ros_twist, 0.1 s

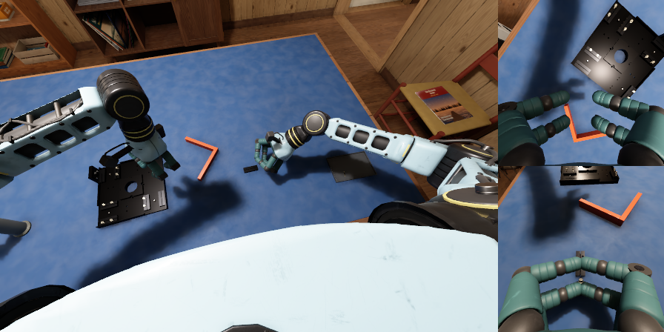R 393 -106 807, -1 74 -67, 100 2 0, 0, tips 19 -5 108, 19 6 108, -19 5 108, -19 -5 108. L 380 175 911, -14 16 -98, 76 65 0, 25, tips 19 21 109, 19 -21 109, -19 -22 109, -19 21 109. Base. Camera 114 -14 1371, 43 -10 -90, -22 -97 0

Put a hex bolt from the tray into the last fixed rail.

right_twist: {linear: {x: 0.003, y: 0.095, z: -0.016}, angular: {x: 0.26, y: -0.01, z: 0.01}}
right_gripper: {position: 0.000}
right_thumb: {thumb_x: 0.000, thumb_y: 0.000, thumb_z: 0.000}
right_index: {index_x: 0.000, index_y: 0.000, index_z: 0.000}
right_middle: {middle_x: 0.000, middle_y: 0.000, middle_z: 0.000}
right_ring: {ring_x: 0.000, ring_y: 0.000, ring_z: 0.000}
left_twist: {linear: {x: -0.001, y: 0.003, z: 0.000}, angular: {x: 0.00, y: 0.00, z: 0.00}}
left_gripper: {position: 0.025}
left_thumb: {thumb_x: 0.000, thumb_y: 0.000, thumb_z: 0.000}
left_index: {index_x: 0.000, index_y: 0.000, index_z: 0.000}
left_middle: {middle_x: 0.000, middle_y: 0.000, middle_z: 0.000}
left_ring: {ring_x: 0.000, ring_y: 0.000, ring_z: 0.000}
cmd_vel: {linear: {x: 0.000, y: 0.000}, angular: {z: 0.00}}
